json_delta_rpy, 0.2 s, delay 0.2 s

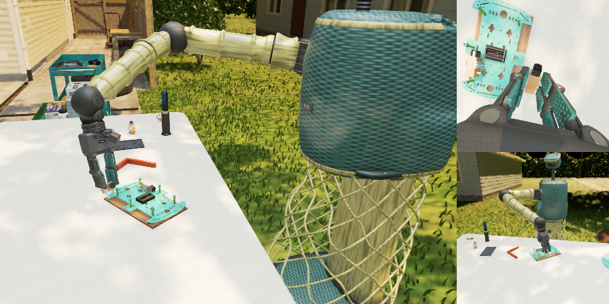R 828 -23 109, -11 23 -97, 86 50 3, 25. Base. Camera 777 937 599, -29 -87 -40, -95 31 3

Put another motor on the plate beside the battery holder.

{"arm": {"position": {"x": -8.5, "y": -4.7, "z": 0.3}, "rotation": {"roll": -7.0, "pitch": -4.2, "yaw": 0.6}, "grip": 0.12}}
